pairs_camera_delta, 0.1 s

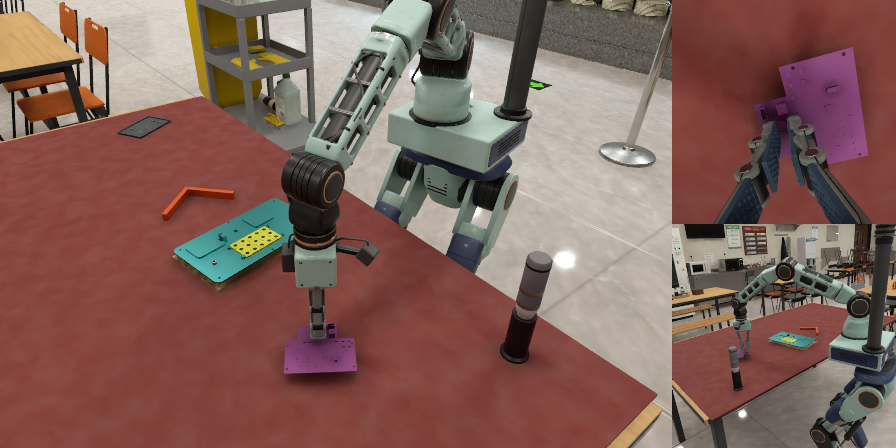R -31 170 862, 0 82 57, 4 57 -82, 11. Base. Camera 671, -1 -83 -56

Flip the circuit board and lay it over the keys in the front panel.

position x=-16 y=-35 z=+8 rotation rx=+0.0 ry=-3.0 rz=-2.7 grip=-4
